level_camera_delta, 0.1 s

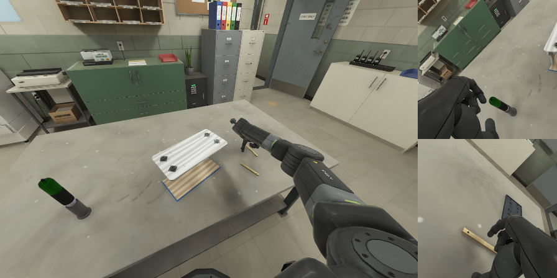R 259 581 626, 0 100 0, 91 0 42, 47, tips 15 4 123, 15 90 124, 6 43 75, -10 40 66, -22 39 60. L -423 223 146, -1 100 0, 22 0 -98, 17, tips 17 -25 107, 17 -69 108, 6 -43 74, -10 -41 66, -21 -39 59. Base. Head -24 36. Camera 1376, 1 63 77, 100 -2 0

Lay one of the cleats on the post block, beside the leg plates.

R519497509500500500501t500500500i500500500m500500500r500500500l500500499 L500500500500500500499t500500500i500500500m500499499r500500499l500500500 B500500500 E501500
